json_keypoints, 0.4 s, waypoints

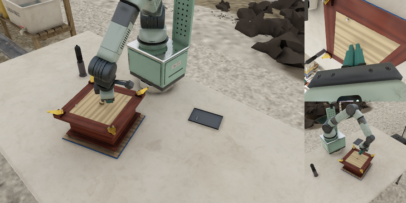R 414 109 949, -26 -32 -91, 57 71 -41, 6. Camera 862 762 1583, -56 -52 -64, -68 73 0
{"arm": {"points": [445.4, 147.6, 1058.5, 406.6, 99.9, 954.7, 421.5, 118.2, 943.9]}}

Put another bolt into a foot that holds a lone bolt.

{"arm": {"points": [534.0, 69.6, 1061.9, 524.0, 29.4, 948.8, 541.6, 38.7, 945.8]}}
